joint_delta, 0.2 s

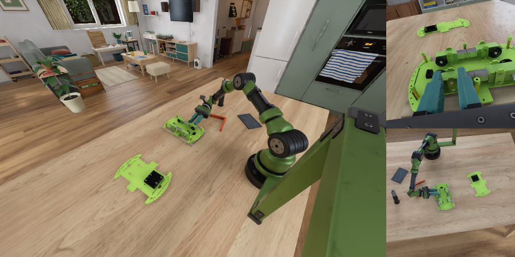R joints 29 65 5 73 15 116 -2, 452 -17 48, -7 96 -27, 100 7 0, 24. Camera 37 439 553, 50 -54 -67, -73 -68 0

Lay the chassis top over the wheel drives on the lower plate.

R511489500488477523503500
